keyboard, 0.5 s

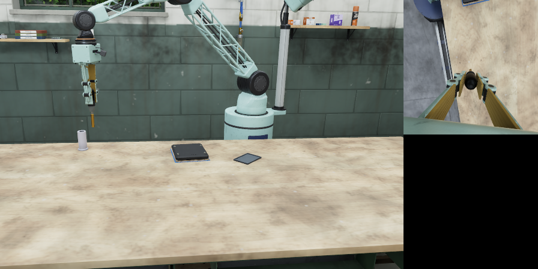R -502 324 1606, 2 100 0, -15 0 -99, 32. Base. Camera 580, 0 29 96, 100 -2 0

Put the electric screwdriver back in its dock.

> a56 f3 w16 x12
